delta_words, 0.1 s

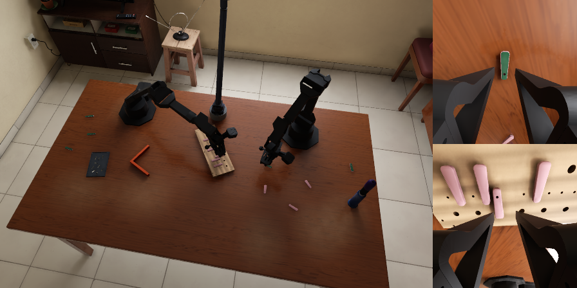R 7 1345 846, 19 98 9, -36 -1 93, 28. L 254 1353 786, 1 100 1, 57 -1 82, 26. Camera 1395, -1 83 55, 100 1 0

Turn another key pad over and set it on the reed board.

R left 8 up 13 away 6 L right 7 down 14 near 5 tipaway 0
